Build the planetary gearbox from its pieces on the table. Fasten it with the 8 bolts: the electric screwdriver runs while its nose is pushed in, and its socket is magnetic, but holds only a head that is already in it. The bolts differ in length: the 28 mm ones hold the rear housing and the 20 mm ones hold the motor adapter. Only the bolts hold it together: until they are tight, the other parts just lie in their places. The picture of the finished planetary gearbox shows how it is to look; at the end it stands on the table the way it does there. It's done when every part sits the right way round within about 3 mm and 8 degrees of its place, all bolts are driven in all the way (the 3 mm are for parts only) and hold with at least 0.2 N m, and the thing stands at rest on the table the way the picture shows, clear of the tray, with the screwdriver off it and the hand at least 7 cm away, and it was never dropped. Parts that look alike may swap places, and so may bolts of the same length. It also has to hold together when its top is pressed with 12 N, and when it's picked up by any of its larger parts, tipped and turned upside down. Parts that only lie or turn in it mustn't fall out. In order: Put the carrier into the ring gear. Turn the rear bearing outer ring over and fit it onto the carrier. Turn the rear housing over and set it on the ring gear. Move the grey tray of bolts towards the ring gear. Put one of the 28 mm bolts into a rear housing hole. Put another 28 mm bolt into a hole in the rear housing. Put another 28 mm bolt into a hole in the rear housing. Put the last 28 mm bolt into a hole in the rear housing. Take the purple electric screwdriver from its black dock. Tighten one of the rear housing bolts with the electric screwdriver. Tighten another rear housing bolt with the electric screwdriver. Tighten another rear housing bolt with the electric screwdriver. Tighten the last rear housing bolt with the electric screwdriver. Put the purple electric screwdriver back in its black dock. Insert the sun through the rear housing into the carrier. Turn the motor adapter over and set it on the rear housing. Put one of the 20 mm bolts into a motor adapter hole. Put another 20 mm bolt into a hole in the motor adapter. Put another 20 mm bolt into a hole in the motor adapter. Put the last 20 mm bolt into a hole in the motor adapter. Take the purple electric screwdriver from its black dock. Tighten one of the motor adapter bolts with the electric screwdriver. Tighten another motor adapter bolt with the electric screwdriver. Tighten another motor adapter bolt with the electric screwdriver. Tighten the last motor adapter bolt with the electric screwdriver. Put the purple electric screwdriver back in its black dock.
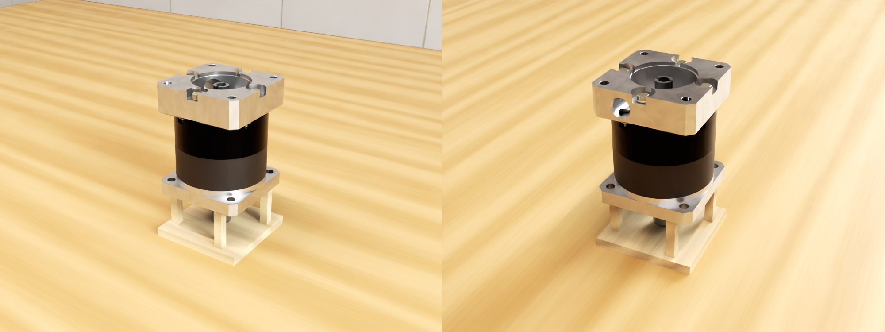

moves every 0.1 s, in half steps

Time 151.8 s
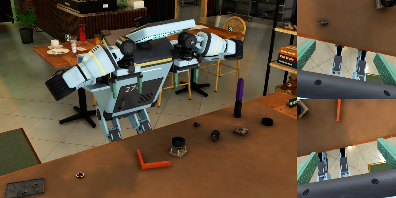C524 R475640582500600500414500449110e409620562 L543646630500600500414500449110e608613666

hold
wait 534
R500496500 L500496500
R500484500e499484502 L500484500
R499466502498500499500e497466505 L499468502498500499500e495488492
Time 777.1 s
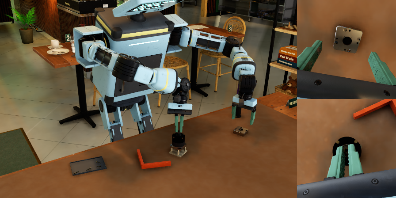C524 R532687585493584446400494504009e474609581 L618698630501600500423500564088e615619703

R498506499500508500500
R499506497502510501500
hold
R501506498502496501500
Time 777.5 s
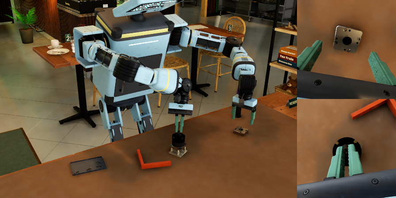C524 R532687585490584447401494510009e475609582 L618698630501600500423500564088e615619703

R500506500500488500500
R499508502501486498500
R499508502503494499500
R499508502502502501500
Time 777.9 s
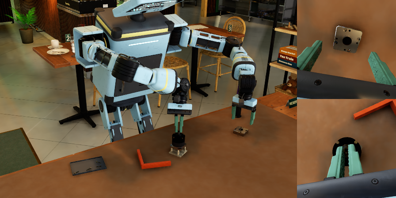C524 R532687585494584446400495504009e474609581 L618698630501600500423500564088e615619703

R499508502502508501500
R498508499502510501500
R500508500
R502508501503496499500e500496500
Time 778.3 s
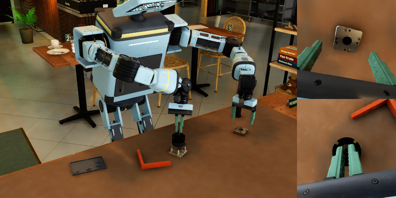C524 R532687585490584446401494510009e475610582 L618698630501600500423500564088e615619703

R502508501503492499500
hold
hold
hold
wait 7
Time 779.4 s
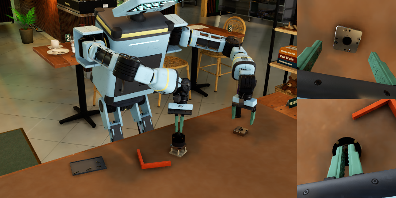C524 R532687585491584446400494507009e475609582 L618698630501600500423500564088e615619703

R502504501
R502502501
R500500500503508499500
R500500500501522498500
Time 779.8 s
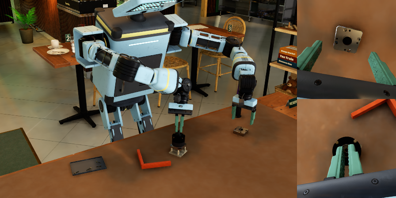C524 R532687585489585448401495512009e475609582 L618698630501600500423500564088e615619703

R500500500500528500500
R501498498500530500500
R501500498500530500500
R500500500500530500500
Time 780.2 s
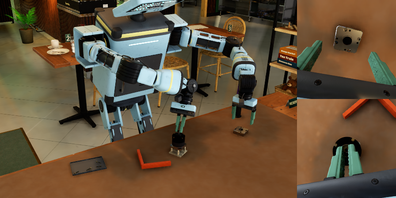C524 R532687585477585452406494534009e477612584 L618698630501600500423500564088e615619703

R500502500498516499500
R500506500498500499500
hold
R500506500500504500500
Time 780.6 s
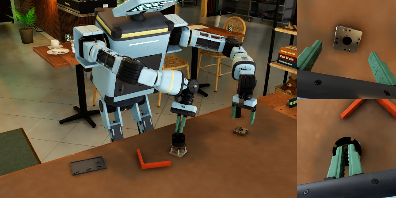C524 R532687585476584452407495538009e478613585 L618698630501600500423500564088e615619703

R500506500500510500500
R500504500500510500500e505500503
hold
R501502498501494498500
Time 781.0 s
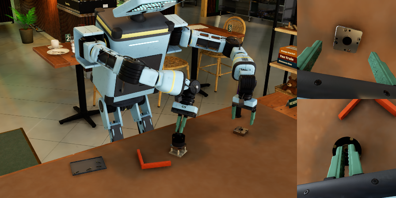C524 R532688585473584453410495543009e479613586 L618698630501600500423500564088e615620703

R501502498501488498500
R498504499500488500500
R498504499500496500500
R498504499502506501500
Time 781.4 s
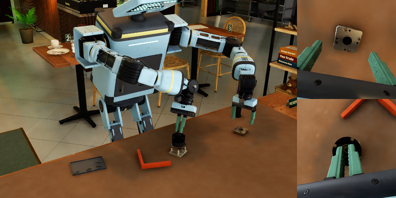C524 R532688585476584452407495538009e478612585 L618698630501600500423500564088e615619703

R500504500502512501500
R500504500500512500500
R500504500500504500500
R500506500500494500500
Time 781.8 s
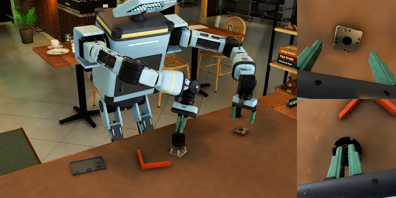C524 R532688585473584453410495543009e479613586 L618698630501600500423500564088e615620703

hold
hold
R499508497
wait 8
R498504499
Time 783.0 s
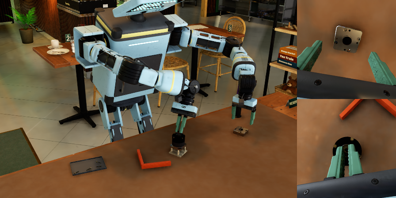C524 R532688585474584452409495540009e479613586 L618698630501600500423500564088e615620703

R498500499501498498500
R498500499501486498500
R500500500500472500500e489484491
R500500500499466502500
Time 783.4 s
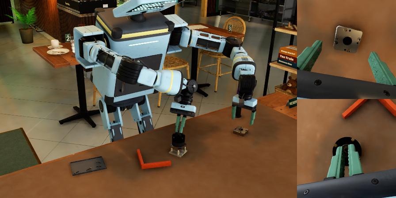C524 R532688585480584450405495530009e477612584 L618698630501600500423500564088e615619703

R500500500501466503500
R501500498502466501500
R501498498502466501500
R500498500500466500500
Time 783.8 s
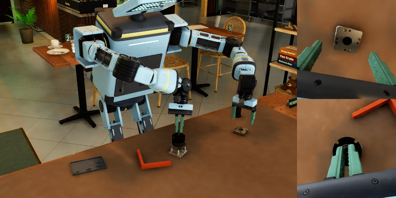C524 R532687585493585447400494505009e474609581 L618698630501600500423500564088e615619703

R500498500500466500500e482480487
R500500500500466500500
R500500500500466500500
R500500500500466500500
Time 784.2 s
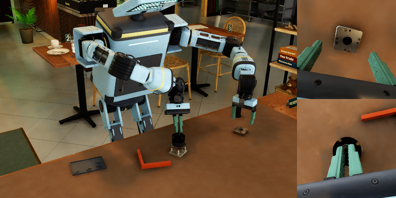C524 R532687585507584447402494479009e470606578 L618698630501600500423500564088e615619703

R500500500500466500500
R500502500500466500500e480484487
R500500500500466500500
R500500500500466500500
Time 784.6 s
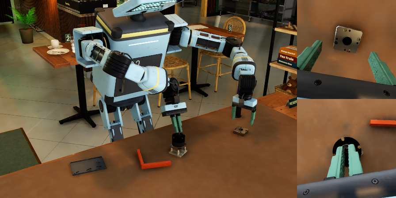C524 R532687585520584450411494455009e465603575 L618698630501600500423500564088e615619703

R502500501500466500500
R502502501500474500500
R502504501500484500500
R500504500500496500500
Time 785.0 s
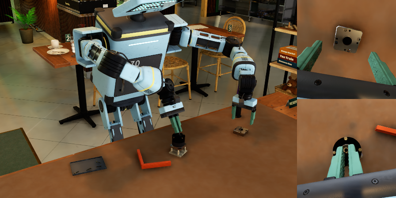C524 R532687585529584455421494438009e461601573 L618698630501600500423500564088e615619703

R500506500502506501500
R500506500502512501500
R500506500500512500500
R500506500500504500500e507500504
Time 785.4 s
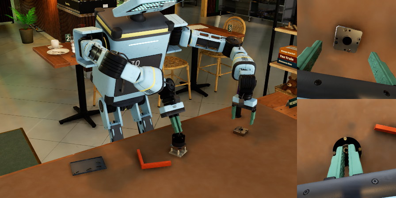C524 R532687585527584453418494443009e462602574 L618698630501600500423500564088e615619703

R500506500502494501500
R500506500502490501500
R500506500502490501500
R500506500502498501500
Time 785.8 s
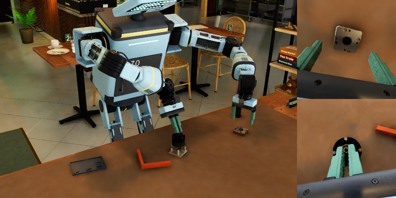C524 R532687585529584455422494438009e461601573 L618698630501600500423500564088e615619703

R500506500500506500500
R500506500500512500500
R501506498502512501500
R500506500502504501500
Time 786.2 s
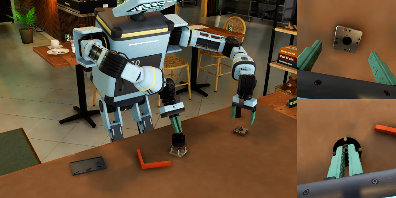C524 R532687585527584453419494442009e462602574 L618698630501600500423500564088e615619703

R502506501500496500500
R499508502500494500500
hold
hold
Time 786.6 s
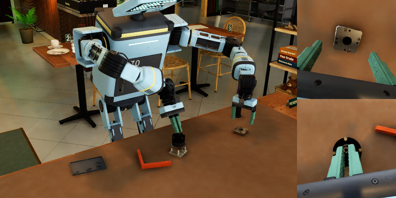C524 R532687585528584453420494441009e462602574 L618698630501600500423500564088e615619703

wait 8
R500504500
R499500502503498502500
R499500502502486501500
R502500501500476500500e484486492
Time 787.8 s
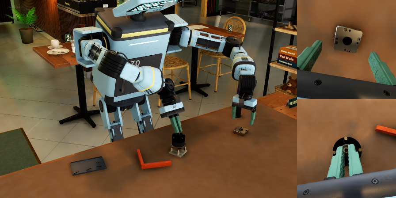C524 R532687585530584455423494437009e460601573 L618698630501600500423500564088e615619703

R502500501500470500500
R502500501500470500500
R500500500501470498500
R500502500500472500500
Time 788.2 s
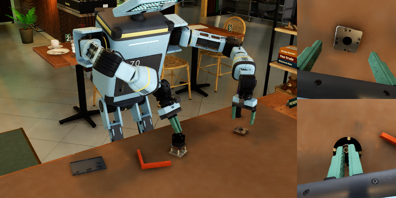C524 R532687585539584463439494421009e456599571 L618698630501600500423500564088e615619703

R500502500500478500500e489490495
R500504500500486500500
R500504500500498500500
R500504500500508500500
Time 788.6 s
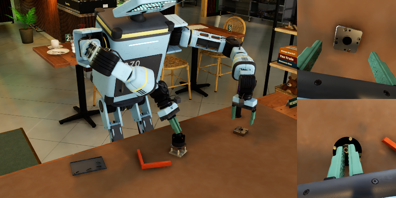C524 R532688585543584467447494415009e454598571 L618698630501600500423500564088e615619703

R499504497502512501500
R499504497502510501500
R501506498500502500500
R500506500500494500500
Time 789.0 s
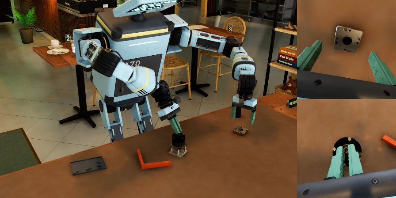C524 R532688585541584465443494418009e455598571 L618698630501600500423500564088e615620703

R499506502500490500500
R499506502502492501500
R497506501502500501500
R497506501502508501500
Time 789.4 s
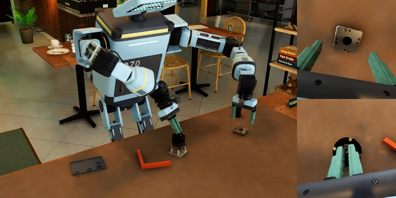C524 R533688585543584467447494415009e453598570 L618698630501600500423500564088e615620703

R498506499501512503500
R498506499501510503500
R498506499502502501500
R499506502502496501500
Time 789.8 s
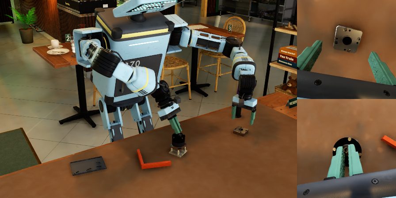C524 R533688585541584465443494418009e454599571 L618698630501600500423500564088e615620703

R499506502500496500500e502496501
R499508502
hold
R497508501
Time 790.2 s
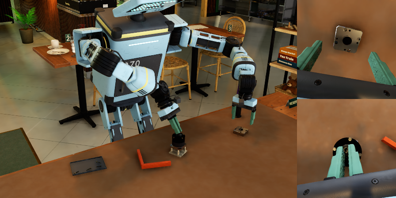C524 R533688585542584466445494417009e455598571 L618698630501600500423500564088e615619703

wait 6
R497506501
R497502501
R497500501502504501500
R497498501502518501500
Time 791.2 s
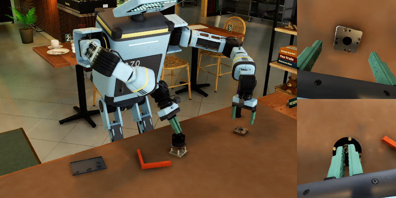C524 R532688585542584466444494417009e454598571 L618698630501600500423500564088e615620703

R498498499502530501500
R500498500499534502500
R500498500499536502500e529508513
R500500500500536500500
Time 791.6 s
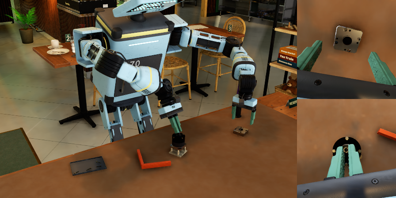C524 R532687585532585457426494433009e459600573 L618698630501600500423500564088e615619703

R500500500500534500500
R500502500498534499500
R500500500498534499500e527510514
R500500500500534500500
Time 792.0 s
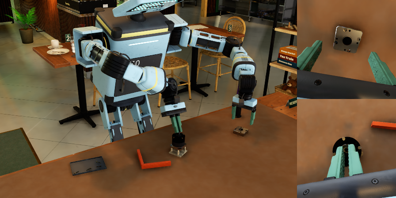C524 R532687585520584450411494454009e465603575 L618698630501600500423500564088e615619703

R500500500500534500500
R500500500500536500500
R500500500500536500500e524510515
R500502500500534500500
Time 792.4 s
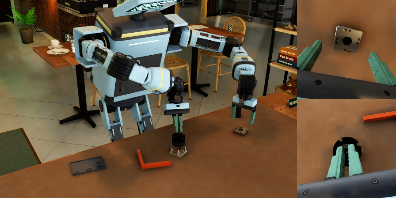C524 R532687585506585447402494480009e470606578 L618698630501600500423500564088e615619703

R497502501498534499500
R497500501498534499500
R497500501500528500500
R500502500500510500500
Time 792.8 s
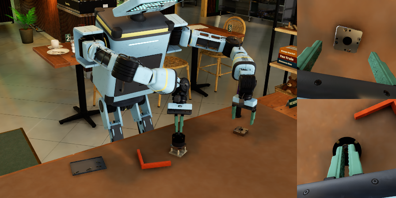C524 R532687585494584447400495503009e473609581 L618698630501600500423500564088e615619703

R500504500500498500500
R500504500500500500500
R500502500502508501500
R500502500502512501500
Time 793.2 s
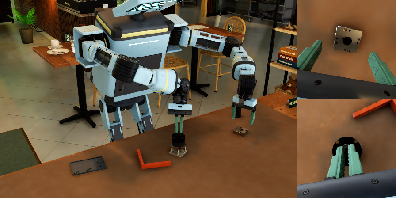C524 R532688585492584447400494506009e474610581 L618698630501600500423500564088e615619703

R498502499500508500500
R500500500498500499500
R500500500500492500500e501490498
R500500500500488500500
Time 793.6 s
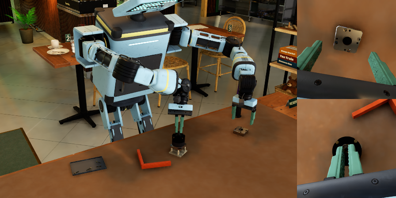C524 R532688585492584447400495507009e474610581 L618698630501600500423500564088e615619703

R500500500500492500500
R500500500500500500500
R500500500502508501500
R500500500500512500500
